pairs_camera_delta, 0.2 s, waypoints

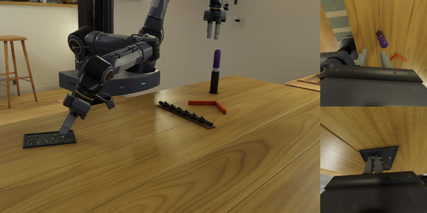R -302 76 968, -52 85 10, 32 30 -90, 6. L 261 -349 1531, -6 95 30, 58 28 -76, 38. Base. Camera 397, 5 -95 -30

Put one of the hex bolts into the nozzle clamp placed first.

R: position x=+5 y=-12 z=-2 rotation rx=+0.3 ry=+0.1 rz=-0.4 grip=-6 | L: position x=+0 y=+0 z=+0 | base forward=+0 left=+0 turn_left=+0.0
